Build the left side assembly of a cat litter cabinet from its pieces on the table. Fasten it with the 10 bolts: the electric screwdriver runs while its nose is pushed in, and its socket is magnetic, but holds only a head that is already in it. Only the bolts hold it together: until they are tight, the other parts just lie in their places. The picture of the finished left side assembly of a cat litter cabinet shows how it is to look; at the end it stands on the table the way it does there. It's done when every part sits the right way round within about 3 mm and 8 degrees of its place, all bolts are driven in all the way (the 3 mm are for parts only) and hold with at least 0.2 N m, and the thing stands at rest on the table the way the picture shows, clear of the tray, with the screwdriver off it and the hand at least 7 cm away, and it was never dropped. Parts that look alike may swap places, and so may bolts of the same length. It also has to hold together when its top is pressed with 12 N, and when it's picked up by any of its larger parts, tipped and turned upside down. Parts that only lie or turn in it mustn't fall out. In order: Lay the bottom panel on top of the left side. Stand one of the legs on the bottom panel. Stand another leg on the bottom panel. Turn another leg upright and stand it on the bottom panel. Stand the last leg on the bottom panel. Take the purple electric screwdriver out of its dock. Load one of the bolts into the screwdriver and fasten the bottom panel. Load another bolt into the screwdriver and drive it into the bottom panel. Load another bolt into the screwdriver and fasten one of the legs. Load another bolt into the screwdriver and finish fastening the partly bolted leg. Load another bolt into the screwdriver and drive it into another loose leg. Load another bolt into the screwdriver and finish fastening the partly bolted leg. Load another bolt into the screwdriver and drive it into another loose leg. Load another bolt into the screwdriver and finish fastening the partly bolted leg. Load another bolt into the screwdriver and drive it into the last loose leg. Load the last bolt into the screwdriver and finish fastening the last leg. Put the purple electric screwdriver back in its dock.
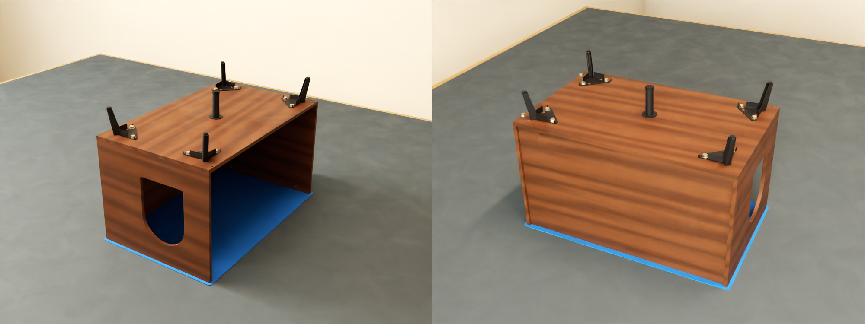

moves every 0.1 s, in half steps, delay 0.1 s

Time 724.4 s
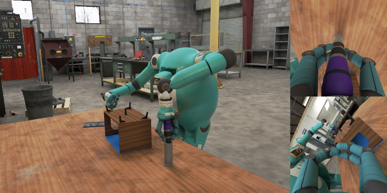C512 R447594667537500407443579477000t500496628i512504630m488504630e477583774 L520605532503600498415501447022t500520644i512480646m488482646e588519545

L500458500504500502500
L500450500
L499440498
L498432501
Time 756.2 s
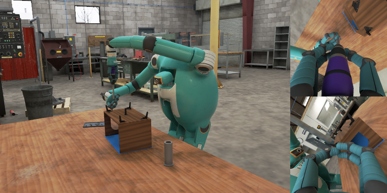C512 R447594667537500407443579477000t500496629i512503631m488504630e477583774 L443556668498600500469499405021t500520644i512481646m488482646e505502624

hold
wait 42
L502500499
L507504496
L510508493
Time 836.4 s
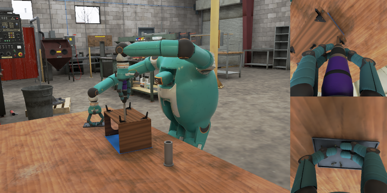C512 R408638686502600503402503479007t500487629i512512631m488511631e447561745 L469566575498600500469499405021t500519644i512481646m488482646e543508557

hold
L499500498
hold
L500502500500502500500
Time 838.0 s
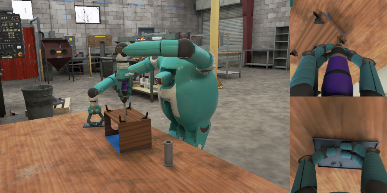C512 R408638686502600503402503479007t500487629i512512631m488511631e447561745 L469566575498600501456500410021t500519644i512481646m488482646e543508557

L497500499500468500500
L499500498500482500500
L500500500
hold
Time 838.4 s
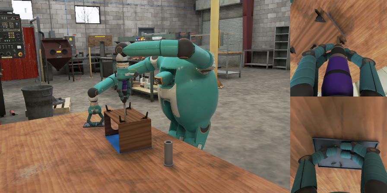C512 R408638686502600503402503479007t500487629i512512631m488511631e447561745 L469566575498600500468500405021t500519644i512480646m488482646e542508557

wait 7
L497498499
Ri500503503 L497496499
hold
R501506502
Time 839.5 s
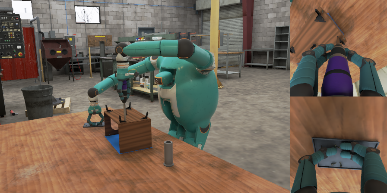C512 R408638686502600503402503479007t500487629i512512631m488511631e447561745 L469566575498600500468500405021t500519644i512480646m488482646e542508558

hold
L500500500
hold
Ri500504503 L500502500500504500500
L498500501500526500500
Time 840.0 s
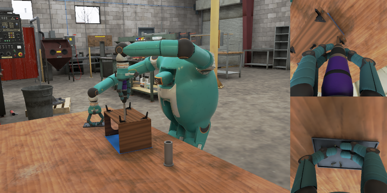C512 R408638686502600503402503479007t500487629i512511631m488511631e447561745 L469566575498600500468500405021t500519644i512481646m488482646e542508558

L499500503500536500500
L498500501500504500500
L499500498500464500500
L501500497500446500500
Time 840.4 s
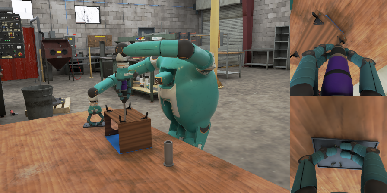C512 R408638686502600503402503479007t500487629i512511631m488511631e447561745 L469566575498600500460500408021t500519644i512480646m488482646e542508557

L502500499500454500500
L501500502500494500500
L499500503500534500500
L498500501500554500500
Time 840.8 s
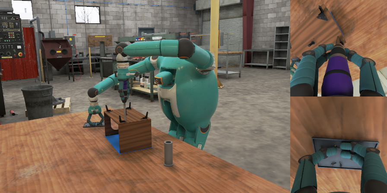C512 R408638686502600503402503479007t500487629i512511631m488511631e447561745 L469566575498600500477500403021t500519644i512481646m488482646e543508557

L498500501500546500500
L498500501500506500500e499496503
L500502500500472500500
L499502498500472500500
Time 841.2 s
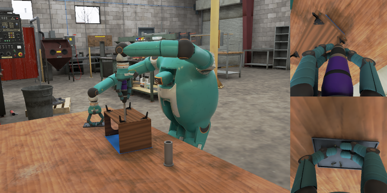C512 R408638686502600503402503479007t500487629i512511631m488511631e447561745 L469566575498600500460500408021t500519644i512481646m488482646e542508557

Ri500504502
Li500525489
hold
hold
Rm500501500
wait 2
Ri500503503
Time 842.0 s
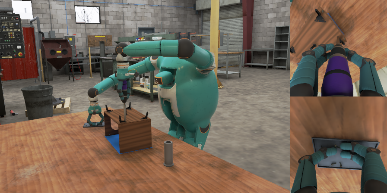C512 R408639686502600503402503479007t500487629i512512630m488511630e447561745 L469566575498600500468500405021t500519644i512481646m488482646e543508558

hold
L500500500
L498498501
L498496501
hold
Ri500503504
L499498498
L499500498
hold
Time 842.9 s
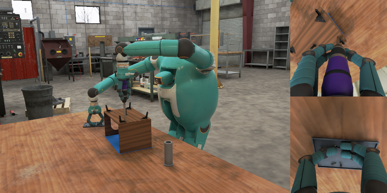C512 R408638686502600503402503479007t500487629i512511631m488512630e447561745 L469566575498600500468500405021t500519644i512481646m488482646e543508558

L498502501500508500500
Ri500504503 L497502499500530500500
L497502499500532500500
L500502500500496500500
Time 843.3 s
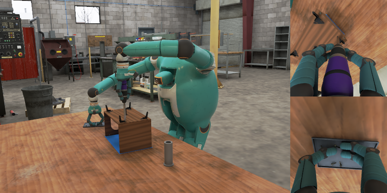C512 R408638686502600503402503479007t500487629i512511631m488512630e447561745 L469566575498600501456500410021t500519644i512480646m488482646e542508558

L501502502500460500500
L501502502500444500500
L500502500500460500500m500520492
L498502501500504500500
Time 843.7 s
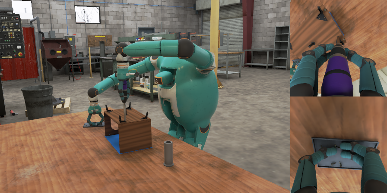C512 R408638686502600503402503479007t500487629i512511631m488512630e447561745 L469566575498600500481500402021t500519644i512481646m488482646e543508558

L498502501500540500500
L497502499502554499500
Ri500504502 L499500498502540499500
L500500500500498500500
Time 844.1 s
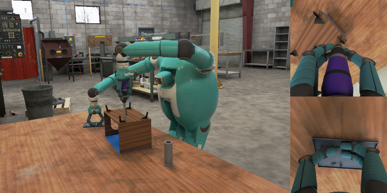C512 R408638686502600503402503479007t500487629i512511631m488512630e447561745 L469566575499600501457500410021t500519644i512481646m488482646e542509558

L501500502500470500500
Ri500504503 L500500500500476500500
hold
hold
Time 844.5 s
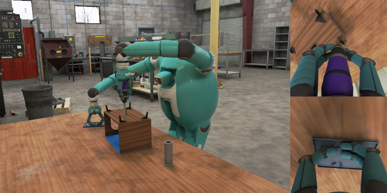C512 R408639686502600503402503479007t500487629i512512630m488512630e447561745 L469566575498600501468500405021t500519644i512480646m488482646e542509557

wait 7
L498502501
Ri500503504 L498508501
L500514500
L500516500
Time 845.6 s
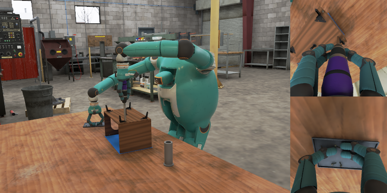C512 R408638686502600503402503479007t500487629i512512631m488512630e447561745 L469566575498600501468500405021t500519644i512480646m488482646e542509557

hold
hold
hold
L499510498
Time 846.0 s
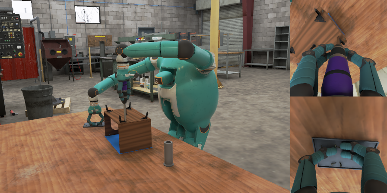C512 R408638686502600503402503479007t500487629i512512631m488512630e447561745 L469567575498600501468500405021t500519644i512480646m488482646e542509557

Ri500503502
hold
L500510500
hold
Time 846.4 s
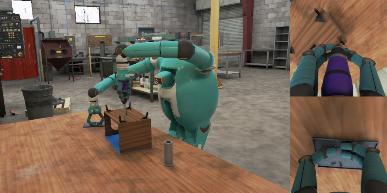C512 R408638686502600503402503479007t500487629i512512631m488512630e447561745 L469567575498600501468500405021t500519644i512480646m488482646e542509557

L500510500
Rt500501500i500500501m500499500
Rt500503499i500498499m500498499 L500512500
Rt500504498i500497499m500497499
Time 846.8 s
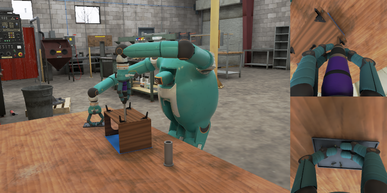C512 R408638686502600503402503479006t500488629i512512630m488511630e447561745 L469567575498600500468500405021t500519644i512480646m488482646e542509557

R501504502t500504497i500496498m500496498
R500502500t500503498i500497499
Rt500502499
Rt500502500i500498500m500498500 L499512498
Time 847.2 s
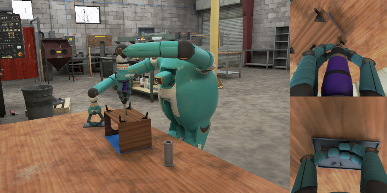C512 R408639687503600503402503479000t500492627i512508628m488508629e447562745 L469568575498600500468500405021t500519644i512480646m488482646e542509557

hold
R500500500i500498500
Rt500502500m500498500
R500498500i500498500 L500512500
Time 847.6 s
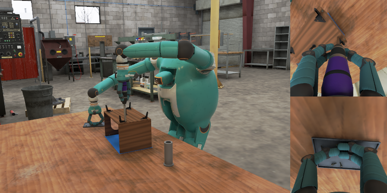C512 R409639686503600503402503479000t500494627i512506628m488506629e447561744 L469568575499600501468500405021t500519644i512480646m488482646e542509557

L500514500
R499498498t500500501i500500501
R500496500i500500501
R500492500i500499500
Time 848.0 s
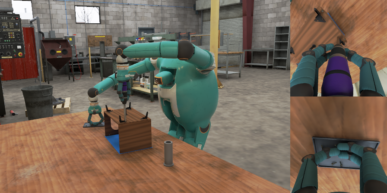C512 R409638686503600503402503479000t500494628i512505629m488505629e447561745 L469568575498600500468500405021t500519644i512480646m488482646e542509557

R500486500t500501500i500499500m500499500
R499482498
R499480498
R500484500i500499500 L500514500
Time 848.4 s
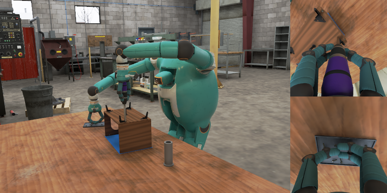C512 R409635686502600503402503479000t500495628i512505629m488505629e447560745 L469568575498600500468500405021t500519644i512480646m488482646e542509557

hold
hold
hold
hold
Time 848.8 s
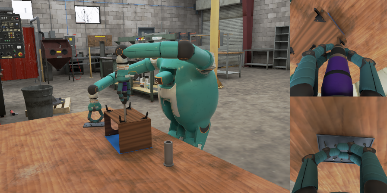C512 R409633687503600503402503479000t500495628i512505630m488505629e447559746 L469568575498600500468500405021t500519644i512480646m488482646e542509557

hold
hold
hold
R499488498
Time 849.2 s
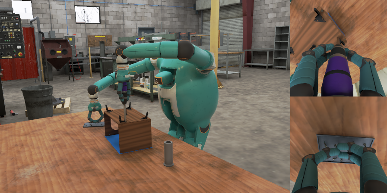C512 R409633687503600503402503479000t500495628i512505630m488505629e447559746 L469568575498600500468500405021t500519644i512480646m488482646e542510557

R497470499
R503448498495504496500
R514430496486508493500 L500514500
R528426489469518485500
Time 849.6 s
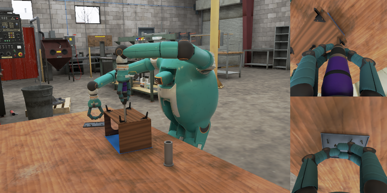C512 R409625686504600500402504481000t500495628i512505630m488505629e446556748 L469568575498600500468500405021t500519644i512480646m488482646e542510557

R547430481450528475500
R559442476439532465500
R562454474435534459500
R562462471435534452500
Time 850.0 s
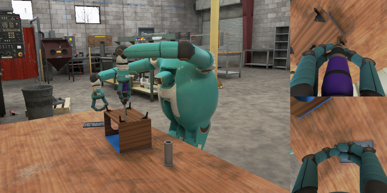C512 R420611681519591462402519496000t500495628i512505630m488505629e451553762 L469568575498600500469500405021t500519644i512480646m488483646e542510557

R562464471436532449500
R561466470436528446500
R562466471437522443500t500502500
R560468471439518442500t500502499i500498499m500498499 L499512498
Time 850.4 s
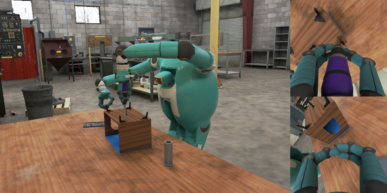C512 R434602674534553422416554500000t500495628i512505630m488505629e462561775 L469568575498600500469500405021t500519644i512480646m488482646e542510557

R555472471443514442500t500502499
R544478476454510451500t500503498i500497499m500497499
R532484484467506467500
R520492490481502481500
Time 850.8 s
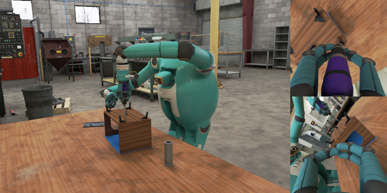C512 R445594669537507407440578482000t500496628i512504629m488505629e474579775 L469568575498600500468500405021t500519644i512480646m488482646e542510557

Rm500497499
hold
L500514500
R499500498
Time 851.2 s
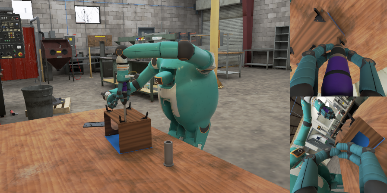C512 R447594668537500407444580478000t500496628i512503629m488504630e478583774 L469568575498600500468500405021t500519644i512480646m488482646e542510557

hold
hold
hold
L499508498
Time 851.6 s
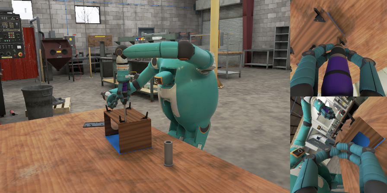C512 R447594668537500407444580478000t500496628i512503629m488504630e478583774 L469568575498600500468500405021t500519644i512480646m488482646e542510557

L499498498
L499486498
L499476498
L499458498
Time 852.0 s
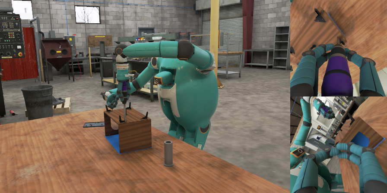C512 R447594668537500407444580478000t500496628i512503629m488504630e477583774 L469567575499600501468500405021t500519644i512480646m488482646e542509557

L500434500
L500436507
L496450517
L491472534
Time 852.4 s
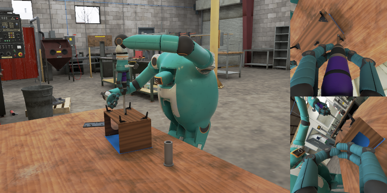C512 R447593668537500407444580477000t500496628i512503629m488504630e477583774 L468554576498600501468500405021t500519644i512480646m488482646e542504559

L483488561
L476496585
L473500598
L473500601
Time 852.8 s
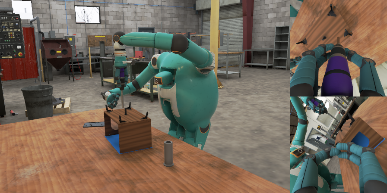C512 R447594668537500407444580478000t500496628i512503629m488504630e477583774 L465552590498600500468500405021t500519644i512480646m488482646e537502564

L473500601
L473498601
L473498601
L472498600
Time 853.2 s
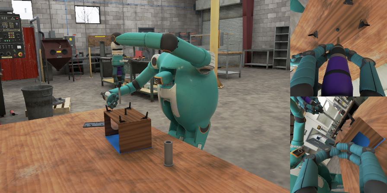C512 R447594668537500407444580478000t500496628i512503629m488504630e477583774 L459552612499600500468500405021t500519644i512480646m488482646e526501574

L473498598
L474498600
L471498602
L470500601
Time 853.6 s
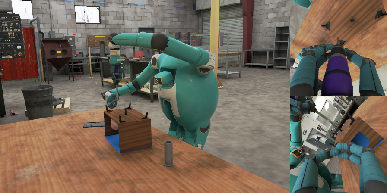C512 R447594668537500407444580478000t500496628i512503629m488504630e477583774 L453552633499600500468500405021t500519644i512480646m488482646e516500588

L472500600501500502500
L473500598
L474498596
L477500586
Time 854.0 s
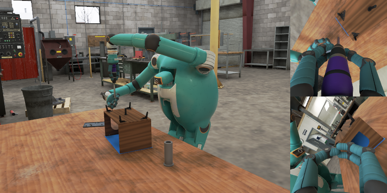C512 R447594668537500407444580478000t500496628i512503629m488504630e477583774 L447552654498600501468500405021t500519644i512480646m488482646e508500607

L484506567
L490514543
L494526520
L497526507
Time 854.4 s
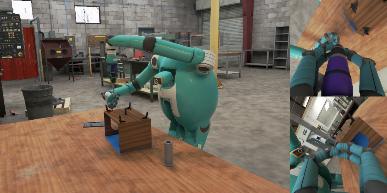C512 R447594668537500407444580478000t500496628i512503629m488504630e477583774 L443554667498600501468500405021t500519644i512480646m488482646e505503624

L501514502
hold
L500498500
hold
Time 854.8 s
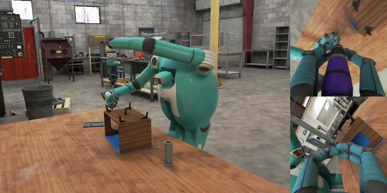C512 R447594668537500407444580478000t500496628i512503629m488504630e477583774 L443557668498600501468500405021t500519644i512480646m488482646e505504623

hold
hold
hold
hold
hold
hold
hold
Lm500521491
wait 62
L504496499
L509496499
L510500501
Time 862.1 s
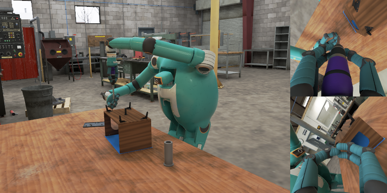C512 R447594668537500407444580478000t500496628i512503629m488504630e477583774 L444557668498600501468500405021t500519644i512480646m488482646e505504623

L508504502
L504504499
L502502499
hold
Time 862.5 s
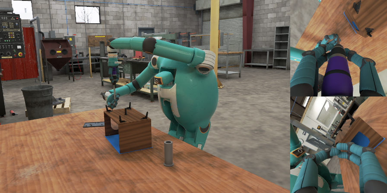C512 R447594668537500407444580478000t500496628i512503629m488504630e477583774 L445558668498600501468500405021t500519644i512480646m488482646e505504621

L500500500
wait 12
L500500500
hold
L500502500
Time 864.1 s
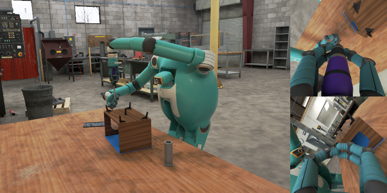C512 R447594668537500407444580478000t500496628i512503629m488504630e477583774 L445558668498600501468500405021t500519644i512480646m488482646e505504621

L500502500500508500500
L501500502500528500500
L501498502500546500500
L501498502500554500500
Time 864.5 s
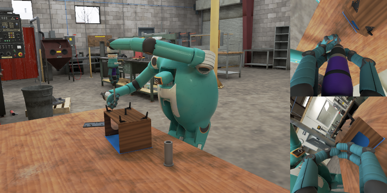C512 R447594668537500407444580478000t500496628i512503629m488504630e477583774 L445559668498600501460500408021t500519644i512480646m488482646e505505621

L499498503500556500500
L498498501500556500500
L498498501500554500500
L500498500500554500500
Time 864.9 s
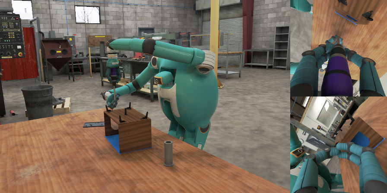C512 R447594668537500407444580478000t500496628i512503629m488504630e478583774 L445559668499600502427500432021t500519644i512480646m488482646e504506621

L502498499500554500500
L503500501500554500500
L504500502500554500500
L502500503500554500500
